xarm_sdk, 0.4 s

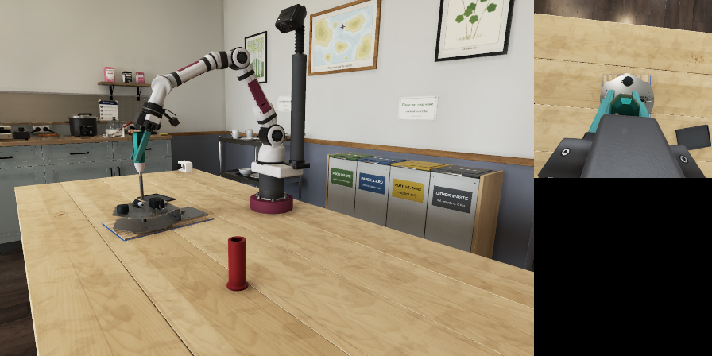R 493 -65 236, 40 0 -92, 0 -100 0, 31. Camera 809 1027 377, -60 -78 -19, -80 61 1
arm.set_servo_cartesian([493.4, -64.8, 235.8, -179.9, -23.5, 0.1])
arm.set_gripper_position(330)

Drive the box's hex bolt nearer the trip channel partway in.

arm.set_servo_cartesian([473.1, -69.1, 219.5, -180.0, -24.0, 0.2])
arm.set_gripper_position(2)
